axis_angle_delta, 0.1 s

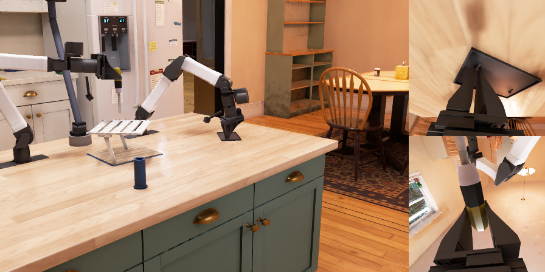R 227 65 317, 42 90 -7, -91 42 0, 27. L 438 513 16, 9 20 -97, -91 41 0, 6. Camera 1772 -1031 548, -67 70 -25, 72 69 0

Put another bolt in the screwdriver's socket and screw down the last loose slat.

right gripper: 1.7
left position: 0.0 0.0 0.0; rotation: 0.02 0.05 -1.00 2.1; gripper: 0.0
